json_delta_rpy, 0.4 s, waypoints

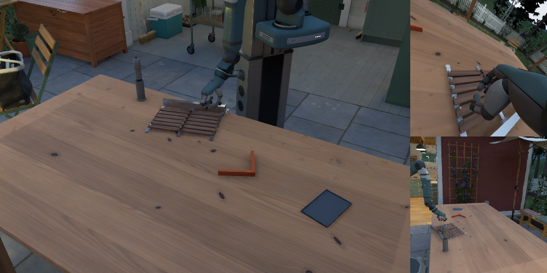R 197 -448 67, 16 -2 -99, 5 -100 2, 3, tips 17 33 106, 18 60 108, 7 44 72. Base. Camera 1489 -1066 880, -76 34 -55, 42 91 -1

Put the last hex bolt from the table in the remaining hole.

{"arm": {"position": {"x": 84.8, "y": -112.3, "z": -4.4}, "rotation": {"roll": -0.1, "pitch": 6.8, "yaw": 13.6}, "grip": 0.05, "thumb": {"thumb_x": 0.0, "thumb_y": -1.2, "thumb_z": 0.1}, "index": {"index_x": -0.1, "index_y": 1.0, "index_z": 0.0}, "middle": {"middle_x": 0.0, "middle_y": 0.0, "middle_z": 2.0}}}
